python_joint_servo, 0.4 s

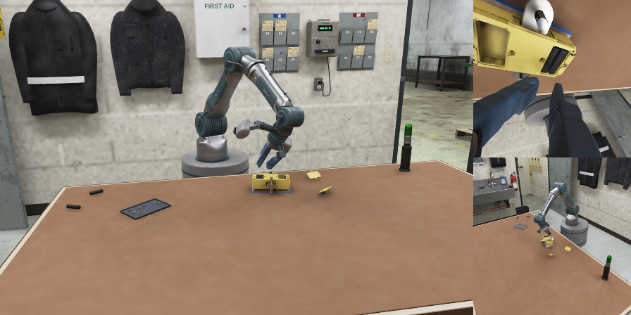R joints -53 36 90 -5 90 -149, 324 352 101, -28 -52 -81, 45 -81 36, 22. Torso joints 17. Base. Camera 1696 798 550, -89 -36 -28, -37 93 -2
arm.servo_j([-0.927, 0.624, 1.563, -0.090, 1.566, -2.594])
arm.gripper.move(0.022)
torso.move(0.017)
base.move(0.000, 0.000, 0.000)

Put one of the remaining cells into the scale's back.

arm.servo_j([-0.918, 0.621, 1.569, -0.089, 1.562, -2.578])
